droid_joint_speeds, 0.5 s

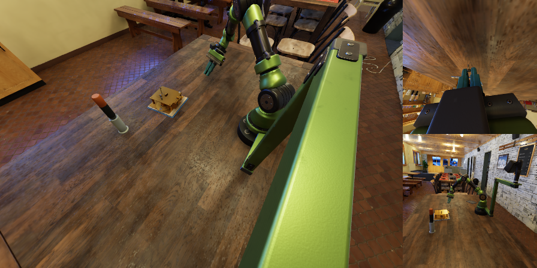R joints 27 47 -25 88 27 91 -13, 405 -214 58, 25 56 -79, -96 5 -27, 8. Camera 19 441 534, 30 -46 -83, -84 -55 0

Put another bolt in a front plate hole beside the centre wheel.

[-0.15, 0.18, 0.24, -0.23, 0.18, 0.28, 0.31, 1.00]
